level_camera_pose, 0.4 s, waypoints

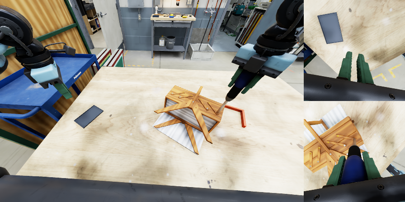R 303 228 275, 1 100 0, 59 -1 -80, 34. L -318 264 276, 0 100 0, 60 0 -80, 12. Base. Head 3 48. Camera 547, 0 74 67, 100 0 0
R576557319501600500559499420034 L420566319500600500560500420012 B500500500 E500500

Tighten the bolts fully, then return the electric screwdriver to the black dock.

R576558319501600500559500419024
